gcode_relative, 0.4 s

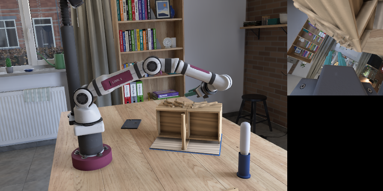R 482 48 237, -16 92 -35, -87 -30 -39, 18. Camera -18 -1036 523, 24 94 -23, 96 -26 -6

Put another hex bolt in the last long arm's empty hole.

G91 G1 X-9.2 Y25.6 Z5.6 A-5.3 B-12.3 C9.3 S18.1
